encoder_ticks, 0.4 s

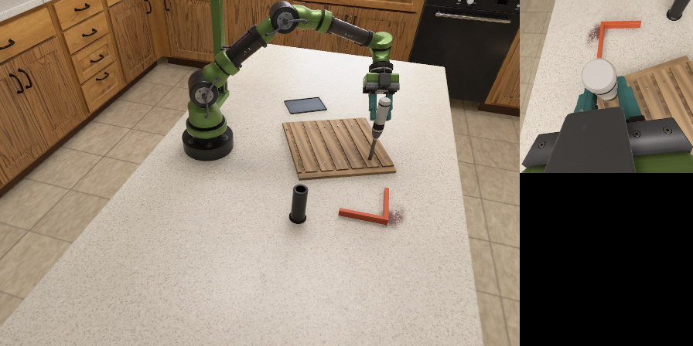R joints -28 45 -6 66 -70 96 81, 529 76 177, 18 -69 -70, -97 -26 0, 33. Camera 465 -930 772, -22 72 -66, 95 30 1
1725,2564,1974,2797,1251,3144,2966,33

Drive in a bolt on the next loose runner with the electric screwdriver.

1729,2565,1979,2804,1257,3132,2977,23
